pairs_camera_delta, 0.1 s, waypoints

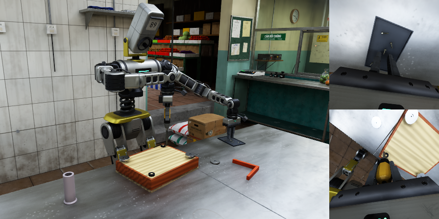R 14 39 1339, -1 97 25, -1 25 -97, 31. L 410 168 1623, -2 97 25, -83 12 -55, 18. Base. Camera 587, 2 -97 -25

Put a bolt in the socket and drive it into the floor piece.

R: position x=-1 y=+3 z=+0 rotation rx=+0.0 ry=-0.2 rz=+0.9 grip=-31 | L: position x=+0 y=-1 z=+0 | base forward=+0 left=+0 turn_left=+0.0
